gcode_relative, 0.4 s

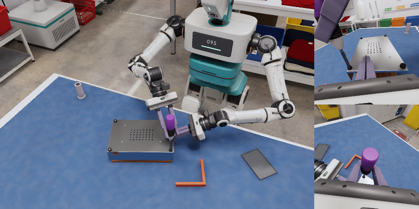R 621 21 224, 46 55 -70, 77 -64 0, 36. L 563 -30 112, 53 -78 -35, -83 -56 0, 2. Base. Camera 1268 360 1111, -61 -38 -70, -49 87 -5

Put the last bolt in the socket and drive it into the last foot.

T1 G91 G1 X0.0 Y0.0 Z0.0 A0.0 B0.0 C0.0 S0.4
T2 G91 G1 X0.8 Y1.6 Z-5.0 A-0.1 B-0.2 C-0.1 S0.1
